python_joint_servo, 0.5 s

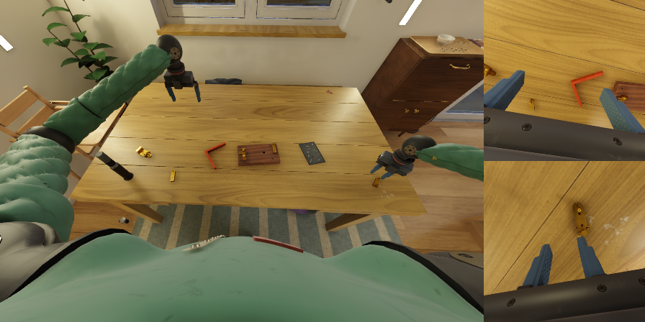R joints 22 88 -53 110 -103 62 62, 525 -637 76, -1 0 -100, -62 -79 0, 37. L joints 57 47 -52 103 70 -105 46, 781 294 279, 0 0 -100, 0 -100 0, 110. Torso joints 778. Camera 131 0 763, 54 3 -84, 4 -100 0
right.servo_j([0.387, 1.542, -0.927, 1.919, -1.800, 1.076, 1.090])
right.gripper.move(0.037)
left.servo_j([0.987, 0.821, -0.916, 1.794, 1.223, -1.837, 0.795])
left.gripper.move(0.110)
torso.move(0.778)

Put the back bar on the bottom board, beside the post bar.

right.servo_j([0.352, 1.542, -0.950, 1.836, -1.778, 1.007, 0.961])
left.servo_j([0.986, 0.821, -0.915, 1.793, 1.223, -1.837, 0.794])
